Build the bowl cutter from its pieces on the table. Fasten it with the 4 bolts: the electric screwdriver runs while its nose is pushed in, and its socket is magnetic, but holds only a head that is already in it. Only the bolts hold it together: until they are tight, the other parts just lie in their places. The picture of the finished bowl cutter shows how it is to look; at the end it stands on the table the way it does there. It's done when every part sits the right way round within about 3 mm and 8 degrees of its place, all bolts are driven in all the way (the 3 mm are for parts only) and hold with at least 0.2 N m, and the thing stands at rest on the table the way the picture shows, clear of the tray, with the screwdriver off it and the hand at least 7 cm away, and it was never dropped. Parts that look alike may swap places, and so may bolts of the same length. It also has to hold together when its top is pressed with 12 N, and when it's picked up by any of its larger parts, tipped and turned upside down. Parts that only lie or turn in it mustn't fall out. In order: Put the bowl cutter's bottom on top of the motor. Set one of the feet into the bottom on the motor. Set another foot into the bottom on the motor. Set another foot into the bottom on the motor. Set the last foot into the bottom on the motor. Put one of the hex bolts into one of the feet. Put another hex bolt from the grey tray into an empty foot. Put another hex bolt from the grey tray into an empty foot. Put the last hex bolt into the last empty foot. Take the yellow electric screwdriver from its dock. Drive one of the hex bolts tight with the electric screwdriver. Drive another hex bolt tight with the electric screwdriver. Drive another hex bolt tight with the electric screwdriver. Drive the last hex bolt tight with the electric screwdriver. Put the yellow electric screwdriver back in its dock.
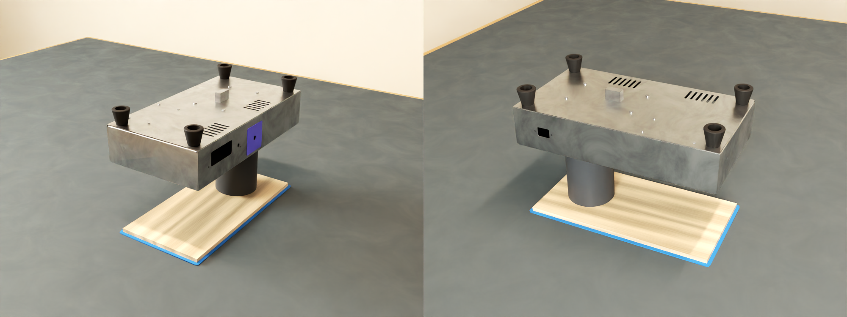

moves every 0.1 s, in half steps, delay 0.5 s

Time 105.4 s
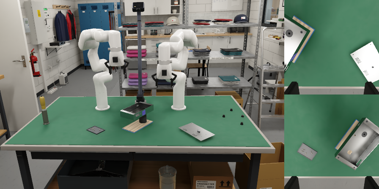C518 R454608677500600500600500492089e396563764 L534629661500600500600500492089e581563756

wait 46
L503500497
L512502492
L525506480500498500460
L544512465500494500460
L558518454500490500460
L571520445500484497500
L574524442500480497460
L576530441499480499460
L577538439499480499460
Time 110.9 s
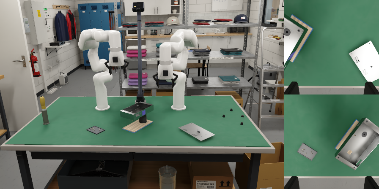C518 R454608677500600500600500492089e396563764 L537630659500600500600500493089e581563756

L571544445500480497468
L570550446500480497500
L566558450499480499500
L561568454499480499500
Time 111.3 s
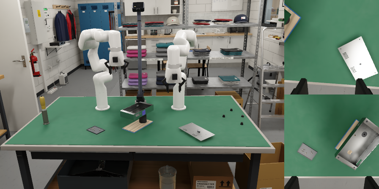C518 R454608677500600500600500492089e395563764 L551634648501600501600499504065e578562750

L558576460500480497500
L549584465500480497500
L541588473499480499500
L532594479499480499500
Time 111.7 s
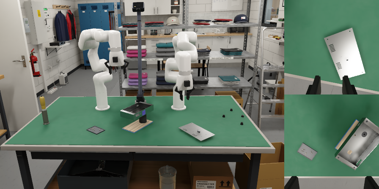C518 R454608677500600500600500492089e395563764 L567643635502600501598498519029e573562739

L523596487499480499500
L516590491499482499500
L511580498499488499500
L504564502499492499500
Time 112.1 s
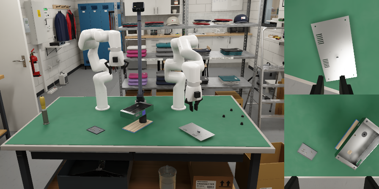C518 R454608677500600500600500492089e395563764 L580660626504600503594496534024e569565726

L500540500
L500530503
L500520503
L497514500
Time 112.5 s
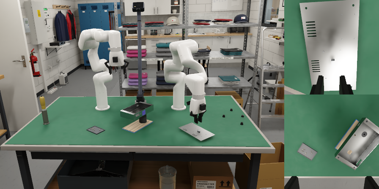C518 R454608677500600500600500492089e395563764 L586679623504600503588495547024e566570713

hold
hold
L500498500
hold
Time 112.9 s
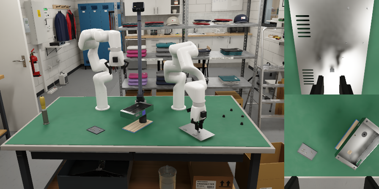C518 R454608677500600500600500492089e395563764 L587690623505600503586494550024e565573708

hold
hold
hold
hold
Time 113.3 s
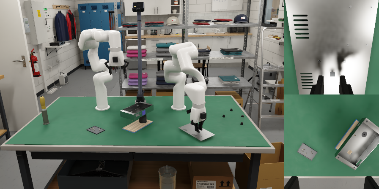C518 R454608677500600500600500492089e395563764 L587692623505600503586494550024e565573707

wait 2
L500502500
L501506501
L503510503
L503512503
L500510500
L500508500
L500504500
hold
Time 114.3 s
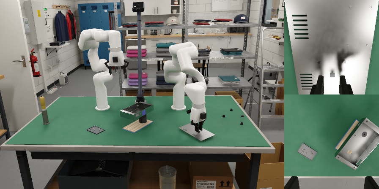C518 R454608677500600500600500492089e396563764 L587693623505600503586494550024e565573707

L500500500500500500476
L500500500
hold
hold
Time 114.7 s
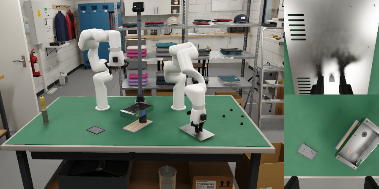C518 R454608677500600500600500492089e395563764 L587695623505600503586494550024e565574706

hold
hold
hold
hold
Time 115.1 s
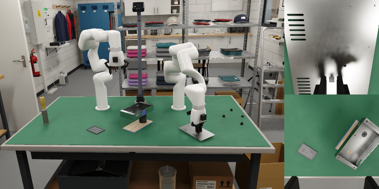C518 R454608677500600500600500492089e396563764 L587695623505600503586494550011e565574706

hold
hold
hold
hold
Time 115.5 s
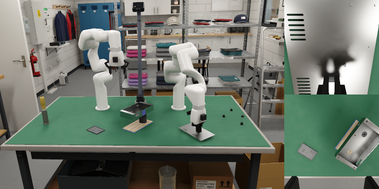C518 R454608677500600500600500492089e396563764 L587695623505600503586494550008e565574706

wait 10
R501502501 L500498500
R505510509497500500500 L500490500
R512520516494500500500 L500476500
R520534528484500501500 L499446499500496500500e499484528
R527548538473500503500 L493418495497490500500
R532554544466500504500 L482402501497482500500
R535558547465500503500 L473406512500472500500
R534558548462498503500 L464410514497466500500
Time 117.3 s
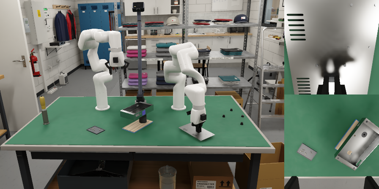C518 R454609678500600499600500492089e395563765 L587695624505600504586494550008e565574706

R532558547463498504500 L460424518499464501500
R529552544467500503500 L452434522499464501500
R523546536473500500500 L448438523499464501500
R519532526483498499500 L440444526499464501500
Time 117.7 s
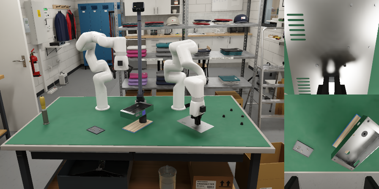C518 R461620686498598479600501492089e387566773 L585679625504600504580494559008e565570714

R512522519492498500500 L438450527499464501500
R505510509497500500500 L435456530499464501500
L434456531500464500500
L432462533500464500500
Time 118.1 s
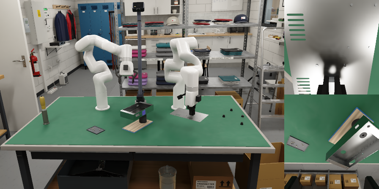C518 R467632696495589455600501492089e381570782 L575664630503600504561495579008e568565725

L431468534499464501500
L429470535499464501500
L431470534500464500500
L429474535500464500500
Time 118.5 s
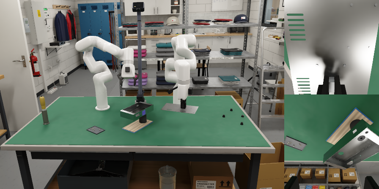C518 R469636699495587450600501492089e381571784 L562655636501600503536496593008e571563735

L432478536499464499500
L428480537497464500500
L426480535499464501500
L432484536500464500500
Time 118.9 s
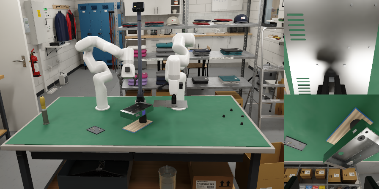C518 R469636699496587450600501492089e381571784 L546649643500600503509497600008e573562741

L429486535500464500500
L426488535500466500500
L429492535500464500500
L429496535497464500500
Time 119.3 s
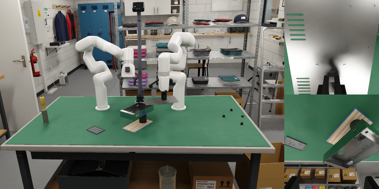C518 R469636699496587450600501492089e381571784 L530645651500600502481498598008e574562745

L425500537497464500500
L426506538500464500500
L432514536500466500500
L437524531500472500500
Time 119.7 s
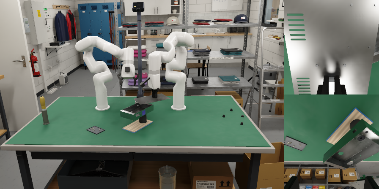C518 R469636699496587450600501492089e381571784 L515644659499600502454498589008e573562746

L447532528500480500500
L467534517500488500500
L486528508
L497518500
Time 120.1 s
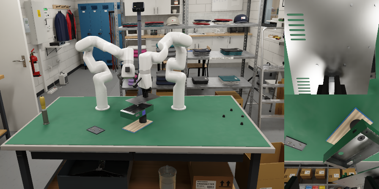C518 R469636699496587450600501492089e381571784 L499646667499600501432499573008e570562745

L500510500500500500500
L500500500
hold
hold
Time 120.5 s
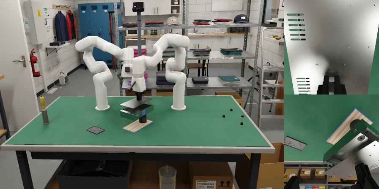C518 R469636699496587450600501492089e381571784 L489653672500600501422499563008e565562741

hold
hold
hold
hold
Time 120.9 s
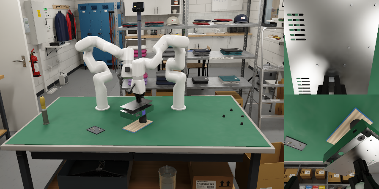C518 R469636699496587450600501492089e381571784 L489657672500600501422499563008e564562740

hold
L500494500500498500500
hold
hold
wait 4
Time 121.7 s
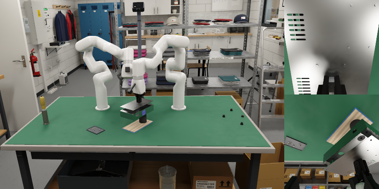C518 R469636699496587450600501492089e381571784 L489656672500600501422499562008e564562741

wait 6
L499498499
L501508499
L501516499
L500518500
L500514500
L500510500
L500504500
L500500500
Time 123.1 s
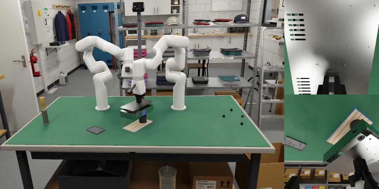C518 R469636699496587450600501492089e381571784 L489658672500600501422499562008e564562740

hold
hold
hold
hold
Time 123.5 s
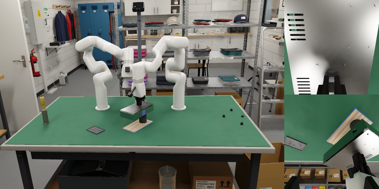C518 R469636699496587450600501492089e381571784 L489663672500600501422499562008e563563739

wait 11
L500496500
hold
L499498501
L497498500
L499500501
L500498500
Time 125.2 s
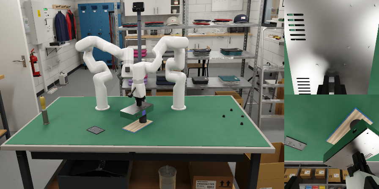C518 R469636699496587450600501492089e381571784 L489663672500600501422499562008e563563739

L500500500
hold
L501500501
hold
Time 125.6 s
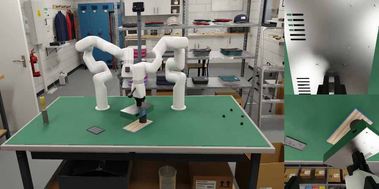C518 R469636699496587450600501492089e381571784 L489664672499600501422499562008e562563738

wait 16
L503498500500502500500
hold
hold
hold
hold
hold
hold
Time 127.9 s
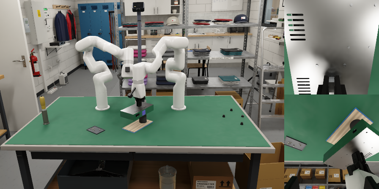C518 R469636699496587450600501492089e381571784 L489664672499600500422499563008e562563738

hold
hold
hold
hold
hold
hold
hold
hold
hold
hold
hold
hold
hold
hold
hold
hold
L499496499
hold
hold
hold
hold
L500496500
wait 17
L499496501500498500500
hold
hold
hold
hold
hold
hold
hold
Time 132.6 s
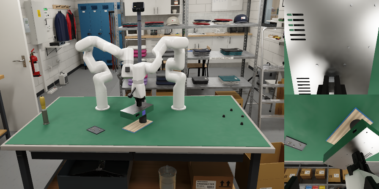C518 R469636699496587450600501492089e381571784 L489664672500600500422499562008e562563738

hold
hold
hold
hold
hold
hold
hold
hold
hold
hold
hold
hold
hold
hold
hold
L500498500
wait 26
L500504500500500500514
hold
hold
hold
hold
L500502500
L500500500
L500490500
L503476500
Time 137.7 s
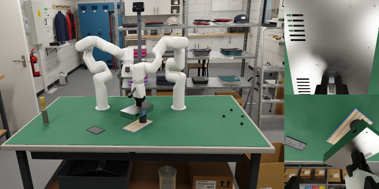C518 R469636699496587450600501492089e381571784 L489664672500600500422499562013e562563738

L514460498
L531454496500500500512
L558454492
L584462493
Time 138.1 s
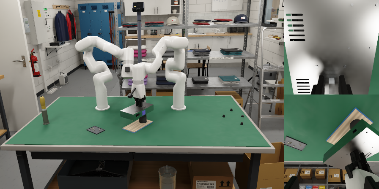C518 R469636699496587450600501492089e381571784 L489664672500600501422499562022e562563738

L601470491
L599482493
L604488488
L607490489
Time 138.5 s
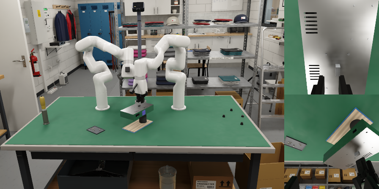C518 R469636699496587450600501492089e381571784 L494656671499600500422499563022e566562742

L607492489
L604496488
L607498489
L605500490
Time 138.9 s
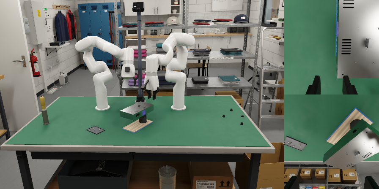C518 R469636699496587450600500492089e381571784 L515650670499600500422499563034e576562753

L604500491
L602502490
L605504490
L602504490
